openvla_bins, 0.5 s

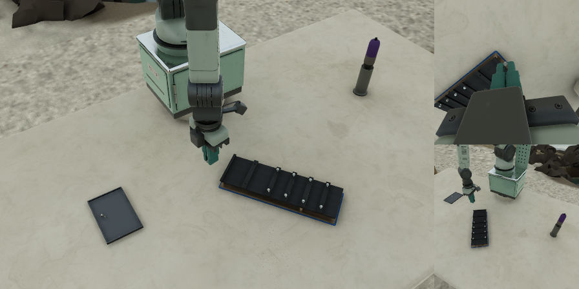R -16 32 1075, 4 67 74, -63 -56 54, 6. Camera 898, -1 -69 -72

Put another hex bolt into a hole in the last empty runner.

181 118 148 92 70 113 0
